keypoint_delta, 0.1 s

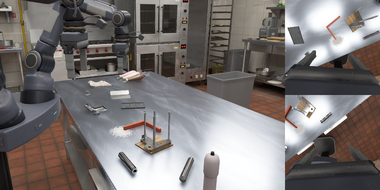R -207 162 788, 0 100 -1, -9 -1 -100, 110. L -93 228 1152, 0 100 0, -9 0 -100, 110. Base. Camera 529, 0 30 96, 100 0 0

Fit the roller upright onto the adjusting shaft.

R500500499500500500500501500 L500500499500500500500500500 B506480513
